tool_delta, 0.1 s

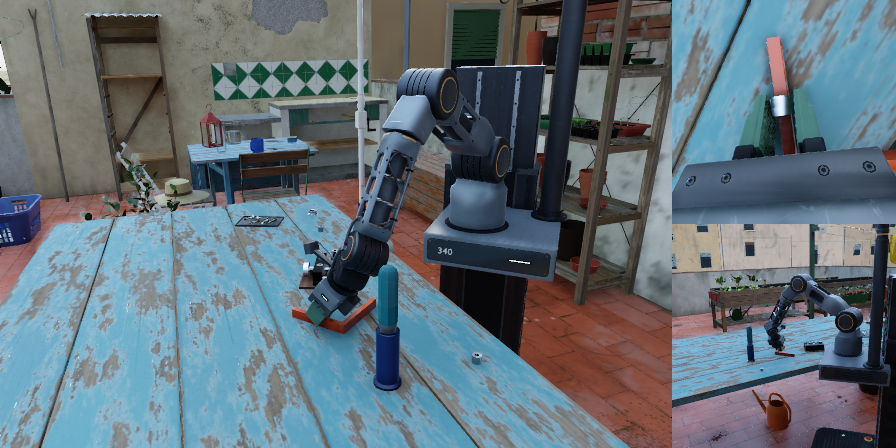R -47 489 868, -48 81 33, 55 -1 84, 21. Base. Camera 1277, -1 32 95, 100 3 0

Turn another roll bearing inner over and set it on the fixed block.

R504499500500481500500 B500500500
